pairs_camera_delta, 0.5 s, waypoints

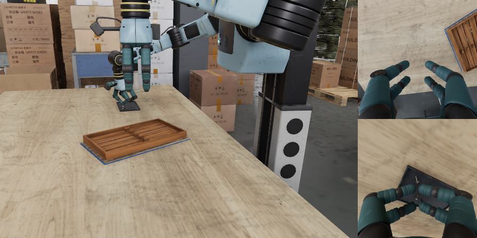R -247 -68 1395, 11 89 44, -71 -24 66, 3, tips 19 -10 109, 19 10 109, -19 10 109, -19 -10 109. L -89 -80 646, -1 95 32, -10 -32 94, 29, tips 19 22 130, 19 -23 131, -19 -23 131, -19 23 131. Base. Camera 411, 2 -95 -32

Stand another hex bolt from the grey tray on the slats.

R: position x=-2 y=+13 z=+3 rotation rx=+0.2 ry=-5.1 rz=-1.3 grip=+1 thumb thumb_x=+0 thumb_y=+0 thumb_z=+0 index index_x=+0 index_y=+1 index_z=+0 middle middle_x=+0 middle_y=+0 middle_z=+0 | L: position x=+0 y=+0 z=+0 thumb thumb_x=+0 thumb_y=+1 thumb_z=+0 index index_x=+0 index_y=+1 index_z=+0 middle middle_x=+0 middle_y=+0 middle_z=+0 ring ring_x=+0 ring_y=+0 ring_z=+0 | base forward=+0 left=+0 turn_left=+0.0
